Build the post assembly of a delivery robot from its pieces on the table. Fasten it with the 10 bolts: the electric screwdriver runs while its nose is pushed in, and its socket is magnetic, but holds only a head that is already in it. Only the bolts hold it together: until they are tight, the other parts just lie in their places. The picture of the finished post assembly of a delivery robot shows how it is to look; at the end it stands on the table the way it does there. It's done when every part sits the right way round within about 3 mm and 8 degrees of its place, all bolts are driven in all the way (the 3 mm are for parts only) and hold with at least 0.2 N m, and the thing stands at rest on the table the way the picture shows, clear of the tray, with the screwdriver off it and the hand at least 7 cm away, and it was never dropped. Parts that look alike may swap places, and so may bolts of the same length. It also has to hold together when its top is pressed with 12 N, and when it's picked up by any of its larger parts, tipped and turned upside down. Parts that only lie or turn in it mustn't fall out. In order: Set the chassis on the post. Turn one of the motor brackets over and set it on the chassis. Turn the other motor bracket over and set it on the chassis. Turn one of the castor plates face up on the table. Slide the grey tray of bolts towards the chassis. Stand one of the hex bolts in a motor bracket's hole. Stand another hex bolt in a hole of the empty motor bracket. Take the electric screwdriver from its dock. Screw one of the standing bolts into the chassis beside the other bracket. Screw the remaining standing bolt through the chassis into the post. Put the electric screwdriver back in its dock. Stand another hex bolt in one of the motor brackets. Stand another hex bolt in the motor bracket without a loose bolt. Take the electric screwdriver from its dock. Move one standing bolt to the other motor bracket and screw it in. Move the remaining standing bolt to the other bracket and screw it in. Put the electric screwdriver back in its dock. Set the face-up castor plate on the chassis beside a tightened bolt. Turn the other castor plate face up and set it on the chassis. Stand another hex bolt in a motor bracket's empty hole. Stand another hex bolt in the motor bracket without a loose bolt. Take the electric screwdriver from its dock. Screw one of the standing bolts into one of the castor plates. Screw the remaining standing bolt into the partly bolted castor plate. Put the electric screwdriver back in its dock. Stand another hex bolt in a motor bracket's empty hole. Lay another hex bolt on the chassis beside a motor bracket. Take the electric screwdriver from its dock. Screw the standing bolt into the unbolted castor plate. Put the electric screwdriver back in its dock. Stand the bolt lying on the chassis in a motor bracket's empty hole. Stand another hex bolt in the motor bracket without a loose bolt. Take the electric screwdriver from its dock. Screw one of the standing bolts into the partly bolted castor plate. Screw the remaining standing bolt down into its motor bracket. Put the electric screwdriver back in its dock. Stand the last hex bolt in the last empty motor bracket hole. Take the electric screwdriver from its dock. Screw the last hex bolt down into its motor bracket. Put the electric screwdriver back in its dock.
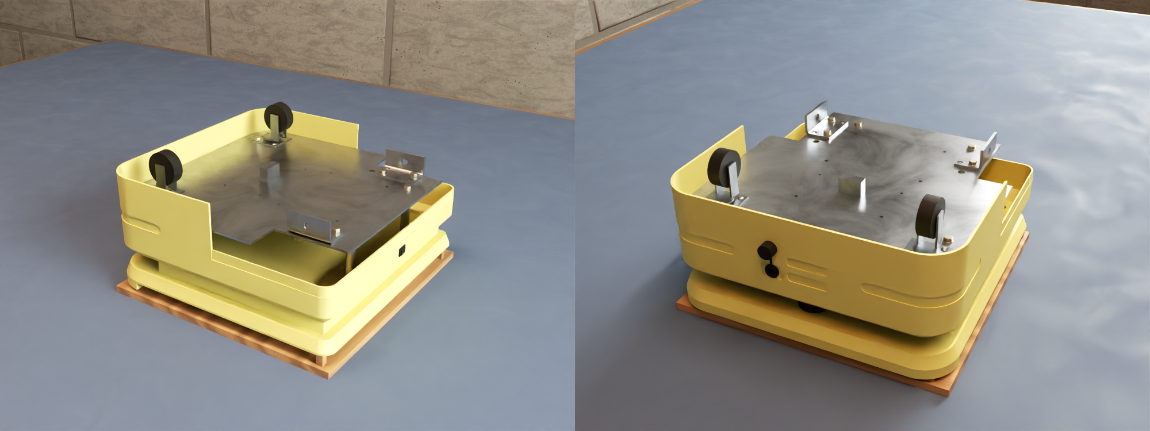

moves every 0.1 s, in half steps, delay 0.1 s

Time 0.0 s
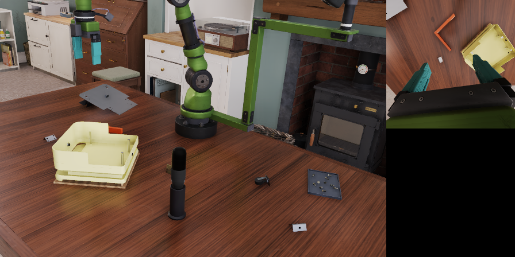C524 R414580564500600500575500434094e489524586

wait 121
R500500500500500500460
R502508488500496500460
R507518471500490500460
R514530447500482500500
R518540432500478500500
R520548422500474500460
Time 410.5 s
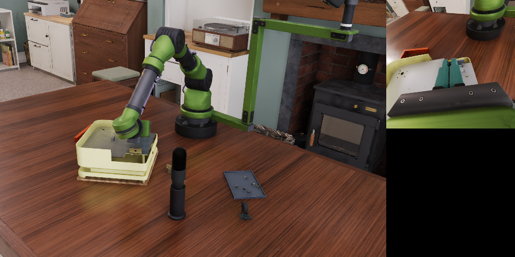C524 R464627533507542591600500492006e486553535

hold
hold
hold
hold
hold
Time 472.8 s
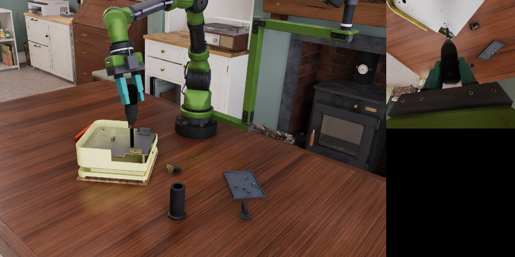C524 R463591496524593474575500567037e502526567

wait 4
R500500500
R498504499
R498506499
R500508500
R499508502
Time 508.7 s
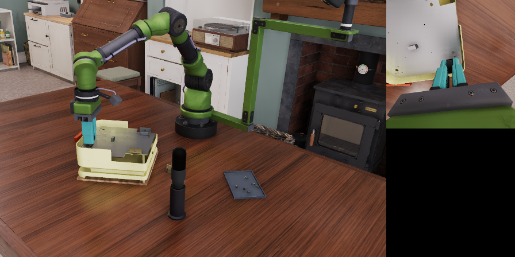C524 R430624498499600501492501400013e486541547

R501510498
R500510500
R500510500
R500508500
R500508500
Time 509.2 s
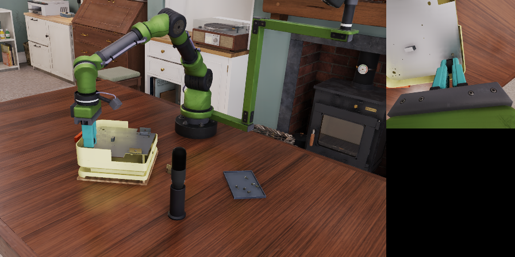C524 R430627498499600501492500400013e486542546

R500508500
R500508500
R500508500
R500500500
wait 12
R500500500500500500515
R500500500500500500508
hold
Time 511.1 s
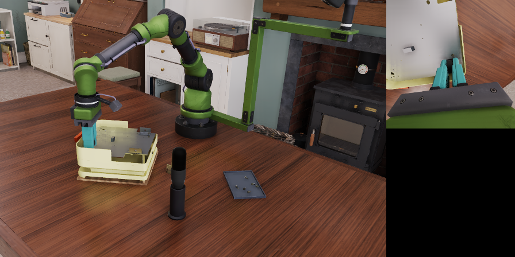C524 R430628498499600501492501400013e485543545

hold
hold
hold
R500492500
R500474500
R500456500500500500509
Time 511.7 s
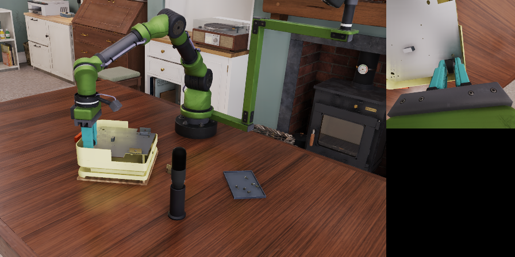C524 R430627498499600501492501400021e485542546

R500448500
R500450500
R500460500
R500474500
hold
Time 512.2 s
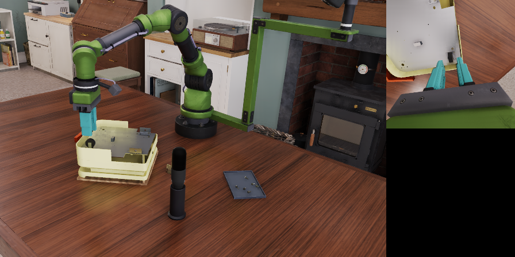C524 R430615498499600501492501400030e487540549

hold
hold
hold
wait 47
R507500498500498500510
R526502499500490500500
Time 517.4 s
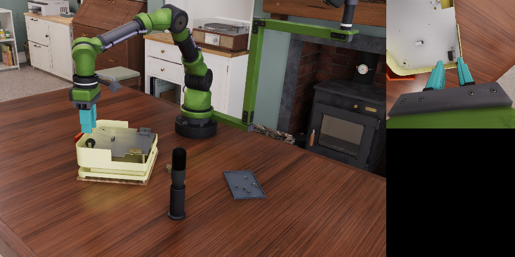C524 R430614498499600501492501400030e487539549

R549504500500480500500
R568508501500472500500
R581508501500468500500
R588510504500466500500
R590510507500464500500
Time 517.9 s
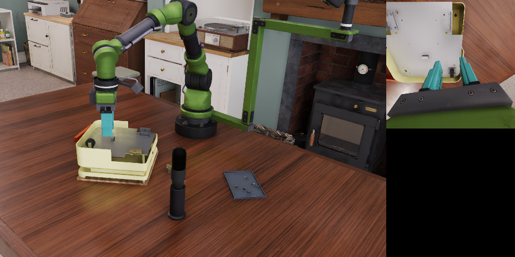C524 R446616498499600500514500401040e494534553

R588510511501464498500
R589510513501466498500
R588510517500466500500
R587510519500464500500
R586512521501464498500
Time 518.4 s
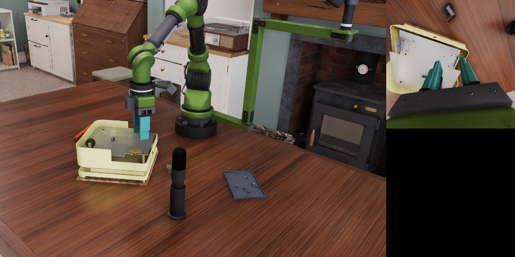C524 R472619502499600500549500413040e504527564

R586514521501466498500
R586516522500466500500
R575522523500468500500
R557534518501472498500
R536540512501480498500
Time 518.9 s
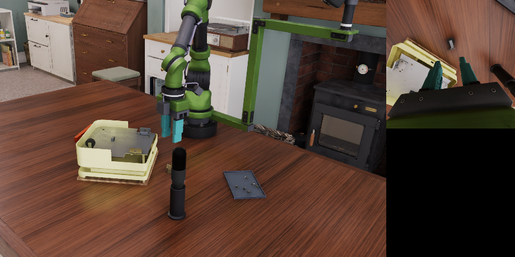C524 R491623507499600499571500429040e508524571

R517538507
R506528502500498500500
R500514500
hold
hold
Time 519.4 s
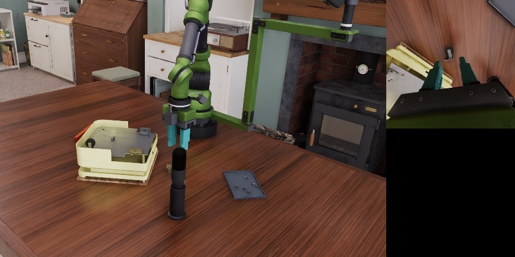C524 R495631508500600500575500434040e508525568

hold
Re489500502
hold
hold
hold
hold
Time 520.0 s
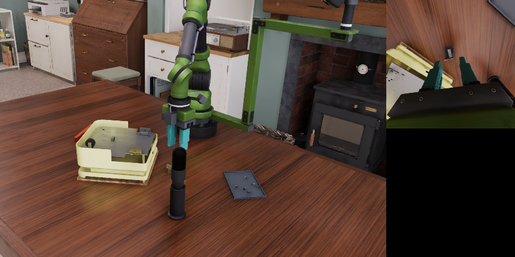C524 R495631508500600500575500434040e507525568

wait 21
R500508500
R501524503500498500500
R500542504502494501500
R499554504500492500500
R500562504500494500500
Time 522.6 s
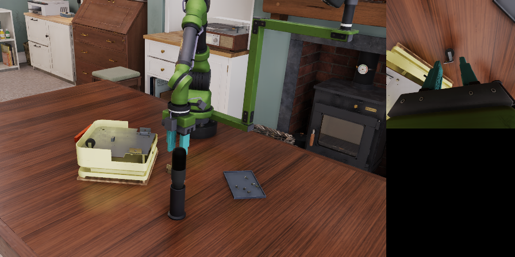C524 R495637508500600500577501436040e506526565

R500562504500496500500
R501556503
R500544500
R500528500
R500512500
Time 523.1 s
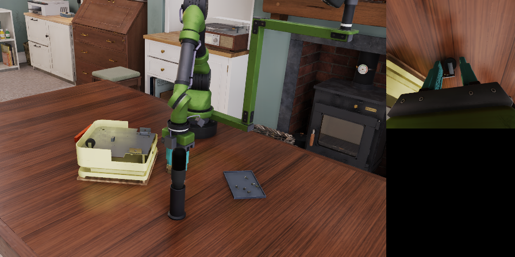C524 R495651509500600500578500438040e504531555

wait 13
R500500500500500500460
hold
hold
hold
hold
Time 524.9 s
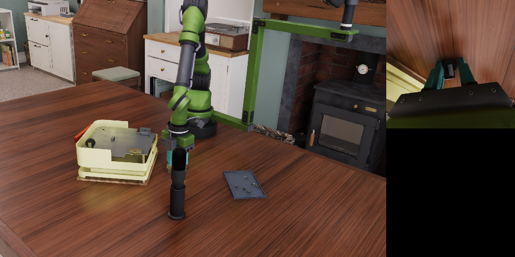C524 R495652509500600500578500438027e504532554

hold
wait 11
R500488500500498500500
R501464498
R510452480500492500500
R530458450500480500500
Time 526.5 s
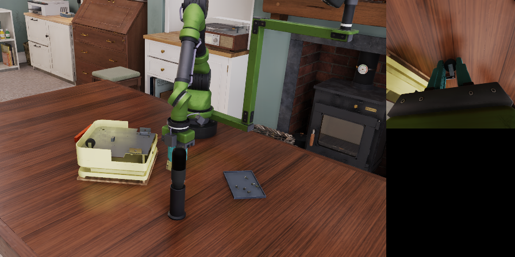C524 R495647509500600500579500439026e504530557

R549472424500470500500
R559482414500468500500
R567490415500468500500
R572494419500468500500
R571500427498470499500
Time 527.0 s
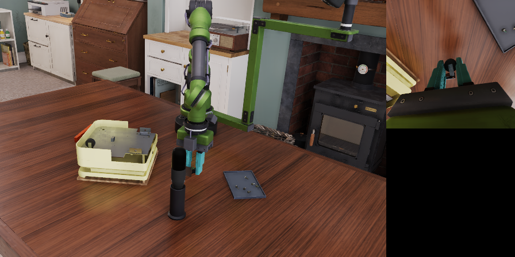C524 R509641488500600501593501462026e508534550

R568508441498472499500
R552518460498478499500
R527528480500488500500
R507528494
R501514498498498499500
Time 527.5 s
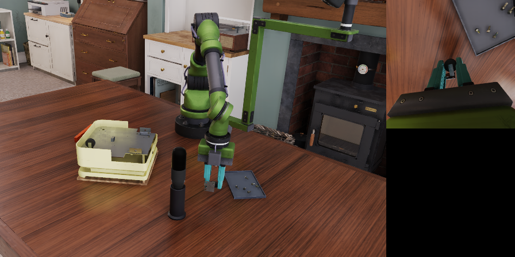C524 R522645477500600501598501480026e513542540

hold
R500500500500500500500
hold
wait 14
R500502500
R499506502
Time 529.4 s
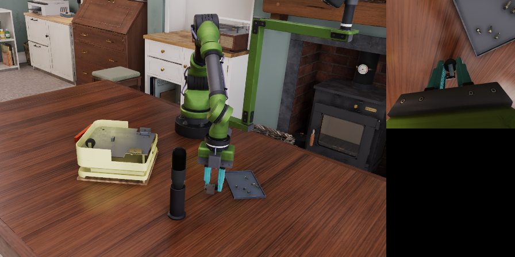C524 R522646477500600500598500481026e512543539

R499510502
R500512500
R500512500
R500510500
R500510500
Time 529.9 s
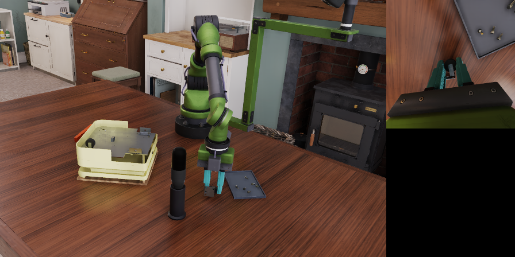C524 R522649477500600500598500481026e513544538

R500512500
R500510500
R500508500500502500500
R500504500
R500504500
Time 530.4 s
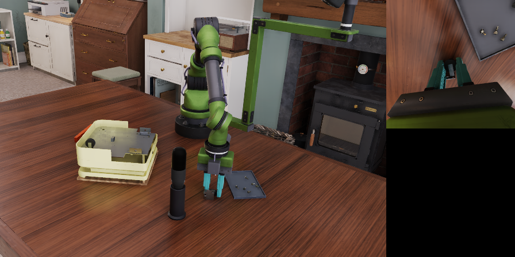C524 R522652477500600500598500480026e513545537

R500504500
R500506500
R500500500
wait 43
R500500500500500500515
R500500500500500500508
hold
hold
hold
hold
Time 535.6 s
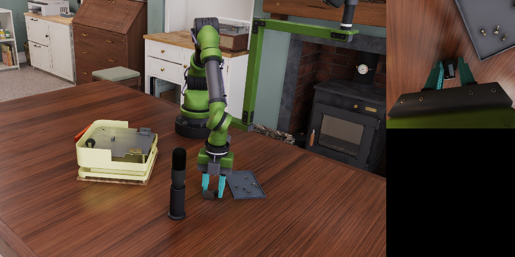C524 R522652477500600500598500480034e513545536

R500496500
R500476500
R500456500
R500458500499492502500
R500472500497482501500
R500484500493472502500
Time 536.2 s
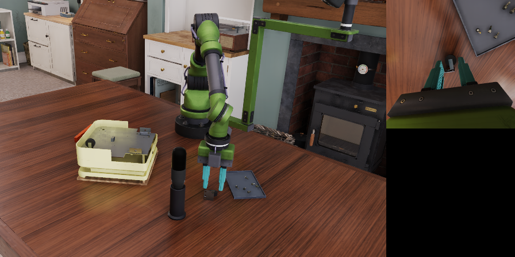C524 R522645477499600500598501482034e513542540

R498488499492466503506
R501490503492464503500
R501490503492464503500
R500492504492464505500
R500492504492462505500
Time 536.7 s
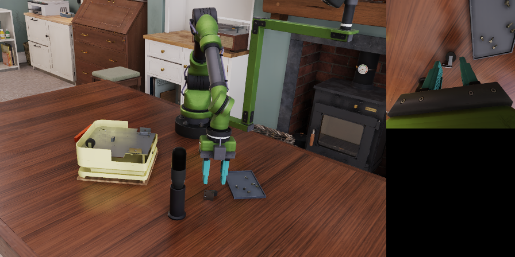C524 R522641477498600493599503511040e511539543

R500492504492464505500
R502492507493464506500
R502492507493464508500
R502492507493464508500
R502492507493464508500
